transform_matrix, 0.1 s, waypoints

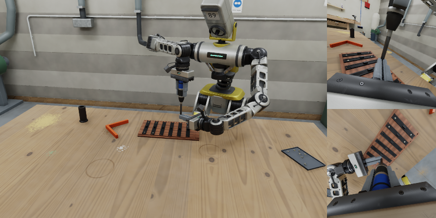R 479 -40 213, 0 1 -100, -26 -97 -1, 32. L 482 -30 88, -26 -96 -10, -97 26 0, 2. Base. Camera 1491 454 623, -79 -46 -40, -51 86 1
right matrix: 0.966 -0.258 0.000 0.479 -0.258 -0.966 0.008 -0.040 -0.002 -0.008 -1.000 0.213; gripper: 0.032
left matrix: -0.025 -0.966 -0.256 0.482 -0.092 0.257 -0.962 -0.030 0.995 0.000 -0.096 0.088; gripper: 0.002
base: 0.000 0.000 0.000

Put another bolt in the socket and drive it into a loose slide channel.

right matrix: 0.966 -0.258 0.000 0.479 -0.258 -0.966 0.007 -0.040 -0.002 -0.007 -1.000 0.210; gripper: 0.022
left matrix: -0.008 -0.966 -0.257 0.482 -0.029 0.257 -0.966 -0.032 1.000 0.000 -0.030 0.089; gripper: 0.000
base: 0.000 0.000 0.001
